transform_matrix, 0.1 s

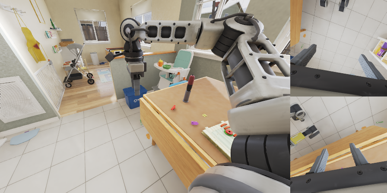R 441 -229 283, 0 0 -100, 95 -32 0, 56. L 382 133 489, 0 0 -100, 0 100 0, 110. Base. Head -35 33. Camera 113 -51 485, 69 -48 -54, -57 -82 0
right matrix: 0.319 0.948 0.003 0.441 0.948 -0.319 -0.001 -0.229 0.000 0.003 -1.000 0.283; gripper: 0.056
left matrix: -1.000 0.001 -0.004 0.382 0.001 1.000 -0.004 0.133 0.004 -0.004 -1.000 0.489; gripper: 0.110
base: 0.000 0.000 0.000
head: -0.609 0.576

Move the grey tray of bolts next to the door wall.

right matrix: 0.318 0.948 0.004 0.441 0.948 -0.318 -0.001 -0.229 0.000 0.004 -1.000 0.283
left matrix: -1.000 0.000 -0.003 0.381 0.000 1.000 -0.004 0.133 0.003 -0.004 -1.000 0.489
base: -0.059 0.000 0.002
head: -0.607 0.575
